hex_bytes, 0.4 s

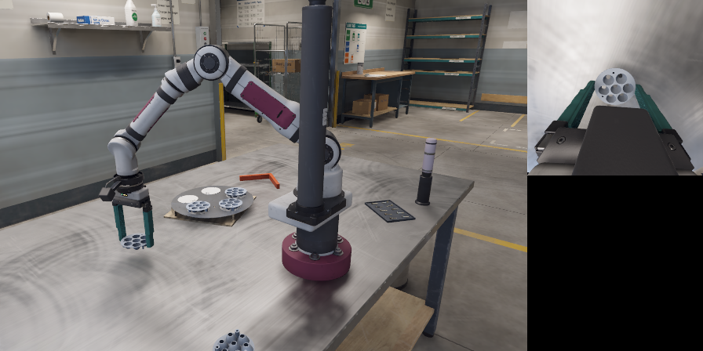R -324 457 834, -1 100 0, 93 1 -37, 74. Camera 510, 0 33 94, 100 1 0

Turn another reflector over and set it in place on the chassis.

BB774E6D77F181B49F257
